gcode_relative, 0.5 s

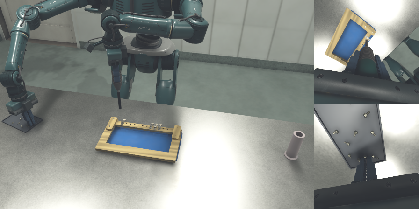R 559 -346 17, 6 16 -99, -94 33 0, 4. L 490 34 260, -1 1 -100, -92 -40 1, 36. Base. Camera 1361 393 832, -77 -18 -61, -23 97 0

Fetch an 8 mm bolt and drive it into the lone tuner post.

T1 G91 G1 X0.0 Y-0.8 Z-2.4 A-7.8 B2.6 C-0.2 S6.9
T2 G91 G1 X0.0 Y0.0 Z0.0 A0.0 B0.0 C0.0 S0.7
